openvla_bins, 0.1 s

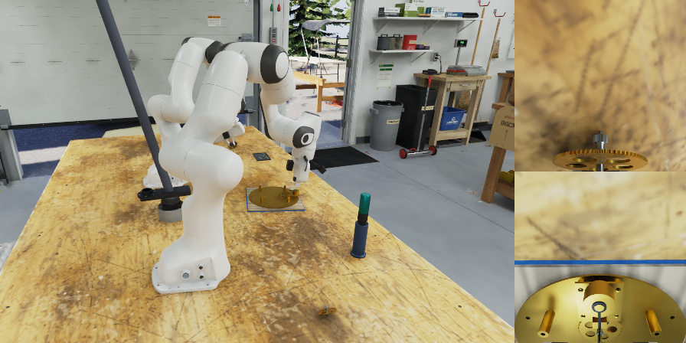R 161 37 1469, -18 92 35, 5 37 -93, 39. L -151 -165 2115, 34 90 27, 93 -27 -25, 4. Camera 654, 0 -93 -37

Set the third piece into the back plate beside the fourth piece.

129 126 126 128 128 128 124 128 128 128 128 128 128 0
